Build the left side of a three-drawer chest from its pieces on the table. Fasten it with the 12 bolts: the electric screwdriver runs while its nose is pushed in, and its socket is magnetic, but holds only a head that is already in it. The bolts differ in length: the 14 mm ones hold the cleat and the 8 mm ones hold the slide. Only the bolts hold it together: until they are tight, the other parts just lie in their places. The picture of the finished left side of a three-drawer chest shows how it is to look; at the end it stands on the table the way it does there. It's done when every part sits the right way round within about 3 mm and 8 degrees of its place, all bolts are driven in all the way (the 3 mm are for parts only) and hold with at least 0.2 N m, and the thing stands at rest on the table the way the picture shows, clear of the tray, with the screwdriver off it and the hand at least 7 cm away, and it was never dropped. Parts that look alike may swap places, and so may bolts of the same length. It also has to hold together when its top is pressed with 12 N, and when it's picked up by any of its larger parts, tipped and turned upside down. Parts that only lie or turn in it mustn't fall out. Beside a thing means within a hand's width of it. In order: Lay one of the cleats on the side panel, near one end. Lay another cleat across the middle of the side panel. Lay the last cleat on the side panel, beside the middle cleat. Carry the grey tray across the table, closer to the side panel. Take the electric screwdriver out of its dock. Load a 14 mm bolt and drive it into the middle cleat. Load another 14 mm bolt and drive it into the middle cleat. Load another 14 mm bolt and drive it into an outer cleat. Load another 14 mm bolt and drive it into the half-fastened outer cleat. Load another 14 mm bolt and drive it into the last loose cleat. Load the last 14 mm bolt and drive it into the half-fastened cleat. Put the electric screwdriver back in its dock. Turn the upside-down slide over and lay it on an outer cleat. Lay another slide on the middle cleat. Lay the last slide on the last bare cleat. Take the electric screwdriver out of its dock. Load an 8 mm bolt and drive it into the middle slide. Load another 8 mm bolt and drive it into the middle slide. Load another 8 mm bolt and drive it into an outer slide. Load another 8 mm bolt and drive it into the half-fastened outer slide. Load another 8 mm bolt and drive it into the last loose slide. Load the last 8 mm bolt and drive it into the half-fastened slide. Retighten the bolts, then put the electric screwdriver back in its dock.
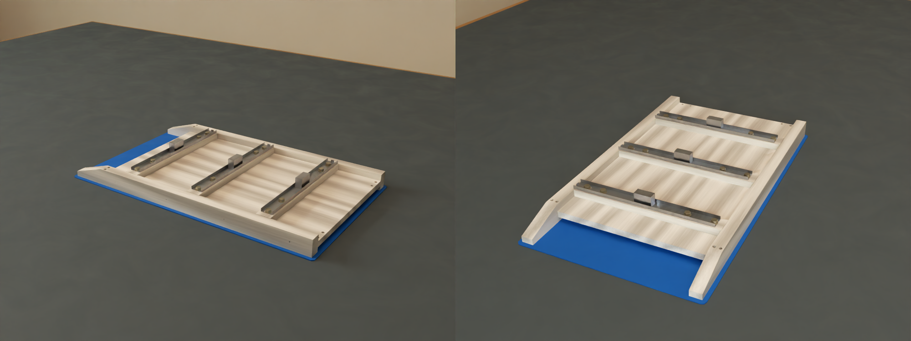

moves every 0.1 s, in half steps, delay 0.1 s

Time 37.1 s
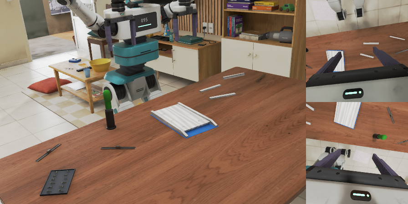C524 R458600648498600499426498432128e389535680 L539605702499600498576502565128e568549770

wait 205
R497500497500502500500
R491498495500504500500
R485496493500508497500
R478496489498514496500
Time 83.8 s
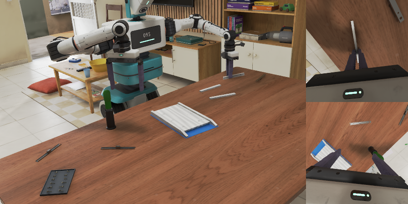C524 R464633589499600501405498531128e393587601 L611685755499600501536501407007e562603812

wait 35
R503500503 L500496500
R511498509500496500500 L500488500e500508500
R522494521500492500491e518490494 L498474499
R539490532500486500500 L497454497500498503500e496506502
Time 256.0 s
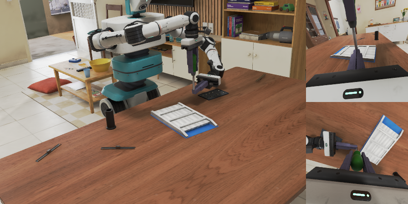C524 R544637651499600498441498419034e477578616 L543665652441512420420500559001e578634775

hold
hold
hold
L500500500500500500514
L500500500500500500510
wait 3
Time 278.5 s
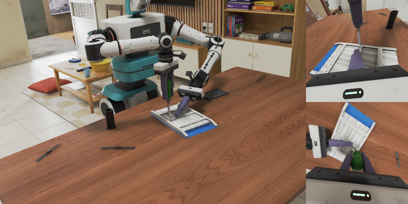C524 R510652606498600499442498419034e435589595 L517678611448547429420501560000e583623723

hold
hold
R500498500
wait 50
R500496500 L500498500
R500488500 L502490501
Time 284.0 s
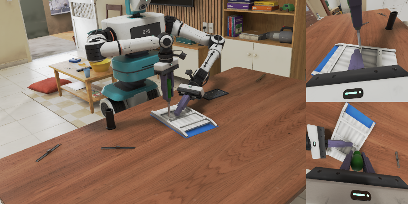C524 R510652606498600499442498419034e435589595 L517676611448548429420501560000e584621722

R502476501 L503482503498502496500
R510460510 L510480510493508484500
R516448524 L517484517487516471500
R531446547 L519492524483526460500
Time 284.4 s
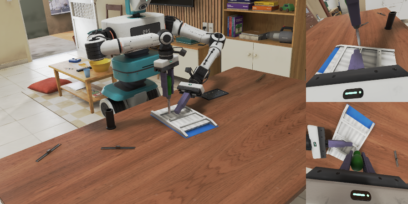C524 R511647607498600499442498419034e436587595 L518673612449549429422507562000e585617722

R543452564 L520498529481530453500
R549454572 L523500532480532452500e513472519
R548454576 L524502533480536452500
R548452576 L524502533480536452500
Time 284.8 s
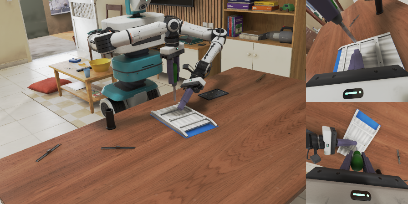C524 R520637619498600499441498419034e448581599 L523672618451556433444540573000e588611726

R545454574e560464537 L523502532481536453500
R540460564 L524502533483538455500
R535468552 L526502534483540455514
R525478536 L523502532482542456506e509476518
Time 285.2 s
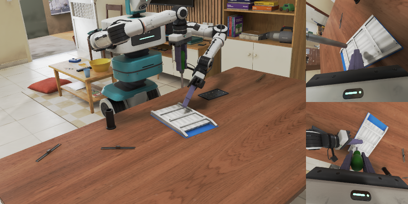C524 R530627635498600499441498419034e461573606 L529673626454563437485564575000e590607731

R513486521 L523502532483542458500
R505494509 L524500533486542457500
L526498532486544457493
L524500533485546459500
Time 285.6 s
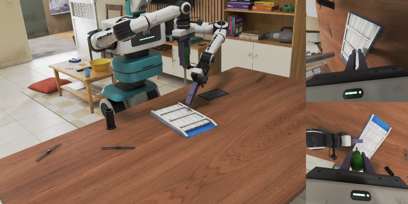C524 R534624641498600499442498419034e466572610 L534673633457570443531571564002e592603735

L524502533486546460500
R500498500 L524502533488546461500
L524502533488548461500e503482515
L524502533489550463500
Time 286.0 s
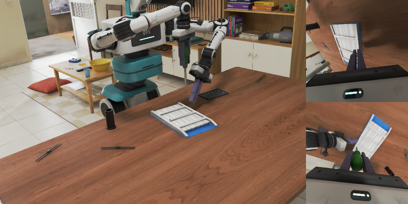C524 R534624641498600499442498419034e466572610 L540673640461577449570561538004e593600740

L523502532488550464500
L523502532490550465500
L526502534492552465504
L526500534491552467500e501482514
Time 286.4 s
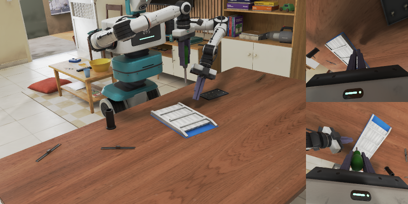C524 R534624641498600499442498419034e466572610 L545674647465583456592540502004e594597744

L524500533493552468500
L526502534493554468500
L527504533494556469500
L527502533495556472500
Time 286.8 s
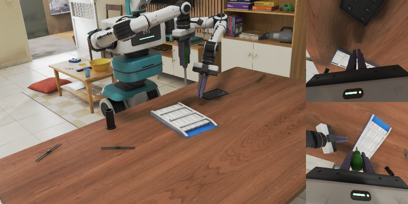C524 R534624641498600499442498419034e466572610 L551674655470588464591515462006e594595747

L527500533496556473500
L527500533496556473500e500486510
L526502532498556475503
L524502533498558475500
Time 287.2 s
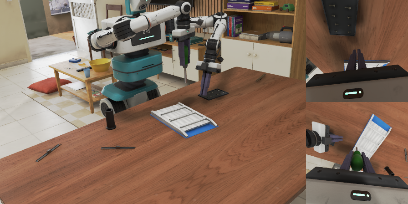C524 R534624641498600499442498419034e466571610 L557674662476593472568496427006e594593751

L525502536499558476500
L526500534501558477500
L527500533502560478500
L527500533502560481500
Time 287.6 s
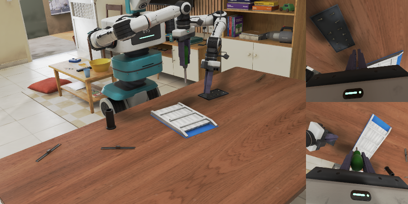C524 R534624641498600499442498419034e466571610 L563674670483597481528486405008e594591754

L526500534502560481500e498488512
L526498534504560483500
L526498534506560484505
L526498532504560485500
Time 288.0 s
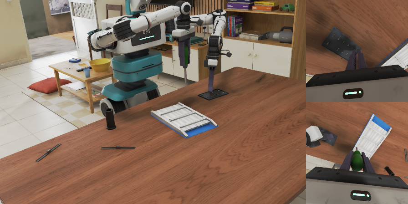C524 R534624641498600499442498419034e466572610 L569674677490599489481488403008e593590756

L526500532506560487503
L526500532507560488500
L526502532509558489500e498492506
Re500498500 L521508528508550491500
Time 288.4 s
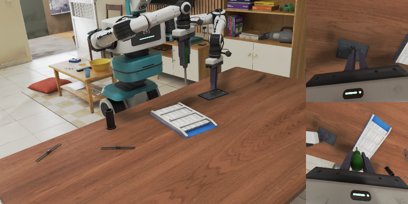C524 R534624641498600499442498419034e466572610 L574674684497600497439495421012e593589759

L516514521507538495500e500500503
L510522513504522498500
L503524505
L500512500
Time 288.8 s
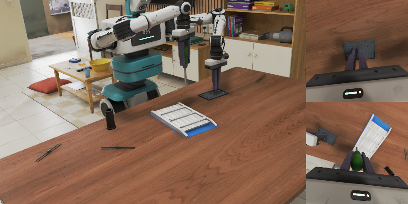C524 R534624641498600499442498419034e466572610 L578677689501600502418502442011e593589759

hold
hold
hold
hold
L500500500
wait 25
L500502500
L500508500500502500500
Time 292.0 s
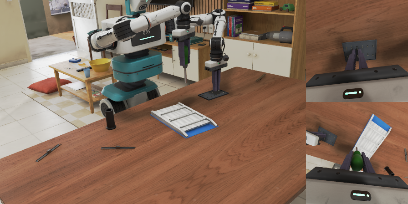C524 R534624641498600499442498419034e466572610 L578679689501600502418502442011e593590759

L497514500498504499500
L497518500498504499500
L497518500500504500500
L499516502
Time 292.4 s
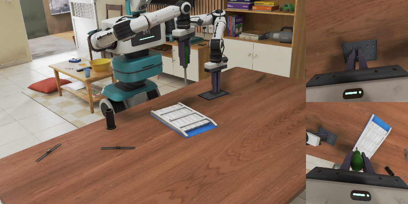C524 R534624641498600499442498419034e466572610 L578681689502600501417502444011e593591759

L499514502
L500510500
L500504500
hold
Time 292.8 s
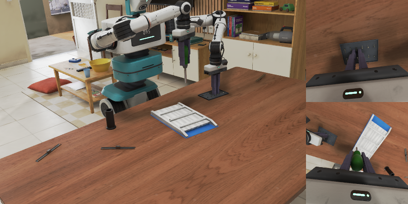C524 R534624641498600499442498419034e466572610 L577685689501600502416502445011e593592758

L500500500500500500496
hold
hold
hold
hold
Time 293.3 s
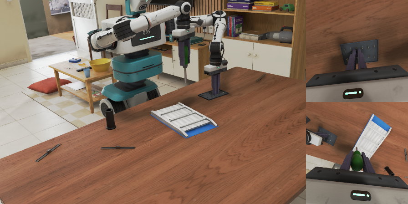C524 R534624641498600499442498419034e466572610 L577685689501600502416502445004e593592758

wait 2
L501500498
L503500497
L501500496
L501500496
L502500494
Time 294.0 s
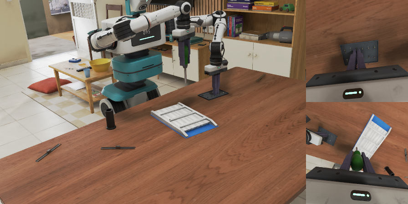C524 R534624641498600499442498419034e466572610 L578685688501600502416502445004e593592757

hold
L501502498
L500504500
hold
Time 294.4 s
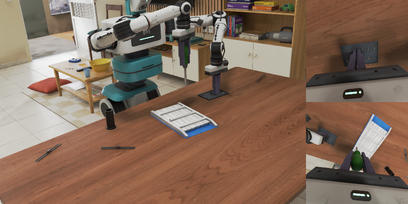C524 R534624641498600499442498419034e466572610 L578685687501600502416502445004e593592757

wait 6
L500502500500500500497
hold
hold
L500502500500500500508
hold
L502504501500500500508
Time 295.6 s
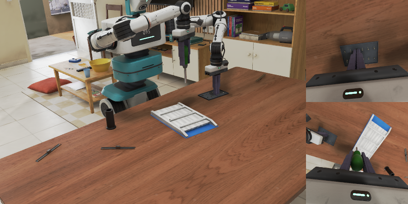C524 R534624641498600499442498419034e466572610 L578685687501600501416502445002e594592756

hold
hold
hold
hold
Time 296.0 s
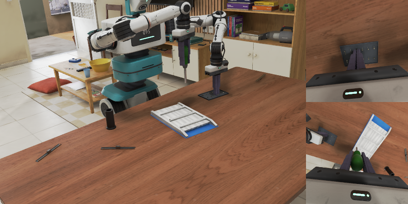C524 R534624641498600499442498419034e466572610 L578685687501600501416502445002e593592756

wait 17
R502498501 L500500503501500498490
R506498505 L500492503
R514498511 L500478500500500500500
R525500520 L498452499499496502500
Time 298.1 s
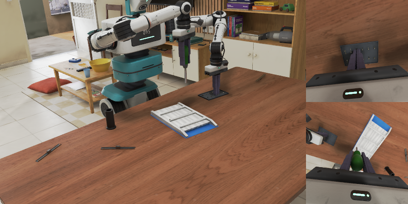C524 R534624641498600499442498419034e466572610 L578684688502600502416503445002e593592757

R535504529 L497438497497488503500
R539514535 L492452494494468508500e496482520
R537524533 L489474488491450511500
R528534523 L487488487490442512500
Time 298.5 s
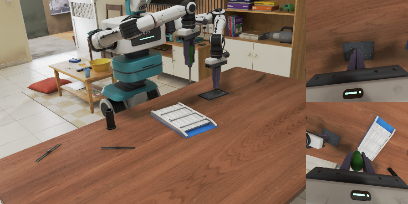C524 R541625647498600499442498419034e474572616 L577674687499600499424499435002e593589760

R515538513 L487494487490440515500
R506530505 L487496487490442518500
R502518501 L486496489492442519500
R500506500 L488496490493442521500
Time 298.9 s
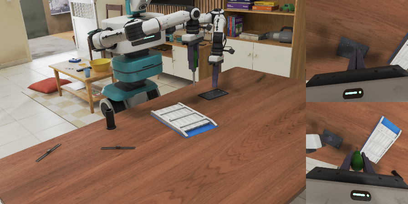C524 R545633651498600499442498419034e477575618 L575672684490599489460486409002e592590765

L488496490495444522500e495502522
L487498487497444523500
L487498487497444523500
L489496488498444524500
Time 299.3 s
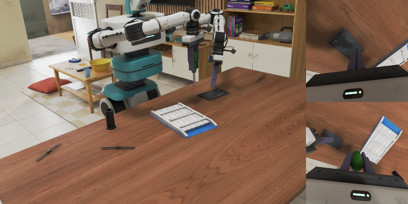C524 R545634651498600499442498419034e477575618 L573671682482596480500480402002e591591770

L489494488500444528500
L489496488501446530500
L490496487501448530500
L489494488502448533500
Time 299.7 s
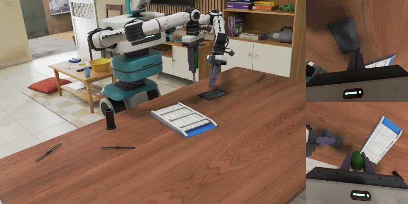C524 R545634651498600499442498419034e477576618 L570670679473591469550486414002e590593774

L488494490503448534500
L488494490505448535500
L487496487506450536500e497498510
L487496487506452536500
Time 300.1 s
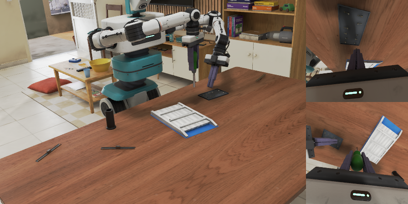C524 R545634650498600499442498419034e477576618 L568669677466585460578501437002e589595778

L489496488508454538500
L488496490509454539500
L489494488510456542500
L488494490510456542500
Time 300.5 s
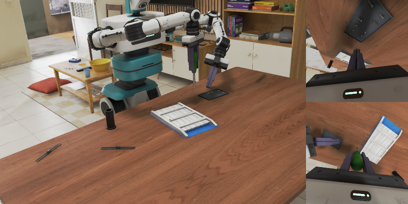C524 R545634651498600499442498419034e477575617 L565668674459577450591529470002e588595780

L490494490511458543500
L488494490513460544500
L489494488513460544500
L488494490513462544500
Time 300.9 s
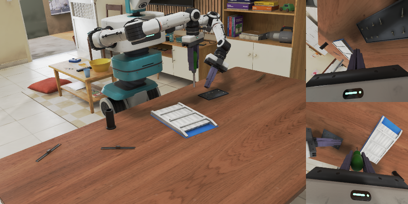C524 R545634651498600499442498419034e477575617 L562667672453566441578562507002e587596781

L489494491513464547500
L490492490515466548500
L488492490516468550500
L488492490516468550500
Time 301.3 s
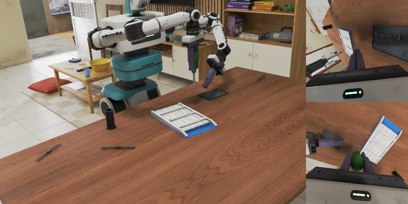C524 R545634650498600499442498419034e477575617 L560666670449555434545583534002e587598782

L490492490516470550500
L489492491518472551500
L489494491519474552500e500518500
L489494491519476552500
